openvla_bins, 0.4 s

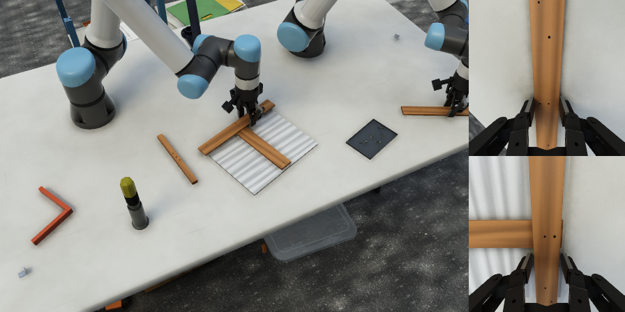R 40 -130 1425, 1 62 79, -68 -57 46, 46. L 725 -165 1460, 1 62 78, 3 -78 62, 38. Camera 1073, -1 -62 -78

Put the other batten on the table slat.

128 127 126 128 128 128 140 128 127 127 128 128 128 84
